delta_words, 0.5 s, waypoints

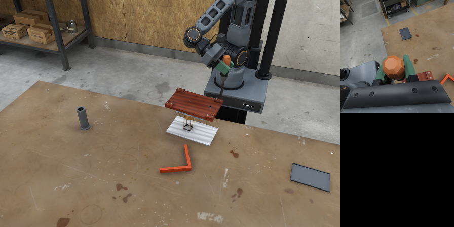R 232 630 1025, 75 48 -45, -51 0 -86, 29. Base. Camera 979, 0 65 76, 100 0 0

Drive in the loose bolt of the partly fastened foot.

R left 15 up 5 away 11 close 29 B500500500
